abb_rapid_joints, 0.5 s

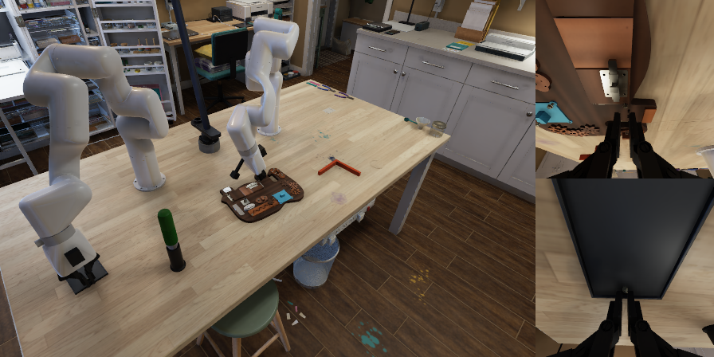R joints -45 17 -3 135 40 24 88, 384 -670 32, 29 4 -96, -13 99 0, 7. L joints 40 21 14 119 -23 58 -27, 360 9 56, 4 36 -93, -99 11 0, 11. Camera 1099 -630 826, -57 53 -63, 66 75 2
T_ROB_R: MoveAbsJ [-45.1,17.1,-3.3,134.6,40.0,23.5,88.3], vmax, fine, tool0;
T_ROB_R: g_MoveTo 7.1;
T_ROB_L: MoveAbsJ [40.2,21.3,13.9,119.4,-22.9,58.1,-27.1], vmax, fine, tool0;
T_ROB_L: g_MoveTo 11.3;

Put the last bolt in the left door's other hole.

T_ROB_R: MoveAbsJ [-45.1,17.3,-3.1,134.6,40.2,23.3,88.1], vmax, fine, tool0;
T_ROB_R: g_MoveTo 0.0;
